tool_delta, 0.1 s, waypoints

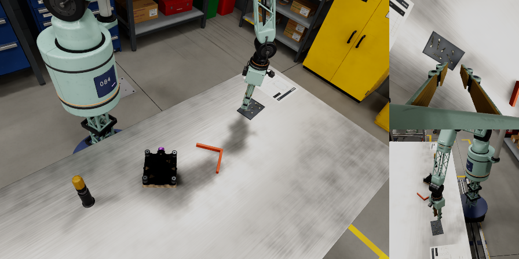R 364 926 992, 0 100 0, -31 0 -95, 44. Base. Camera 1011, 7 76 64, 100 -9 0

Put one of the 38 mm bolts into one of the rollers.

R497499503500500465500 B500500500
